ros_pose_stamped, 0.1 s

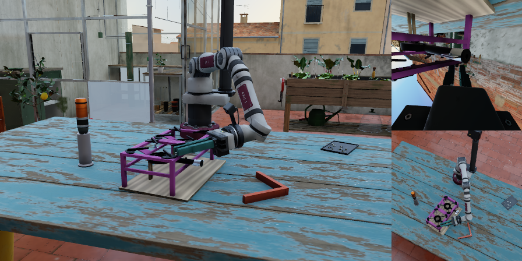R 582 97 115, 66 -75 -12, 75 66 3, 10. Camera 1343 339 364, -94 -25 -24, -26 97 1
pose: {position: {x: 0.5821, y: 0.0969, z: 0.1152}, orientation: {x: 0.317, y: 0.677, z: -0.266, w: 0.609}}
gripper: {position: 0.0100}

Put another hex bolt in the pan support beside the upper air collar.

pose: {position: {x: 0.5782, y: 0.1001, z: 0.1313}, orientation: {x: 0.322, y: 0.677, z: -0.266, w: 0.606}}
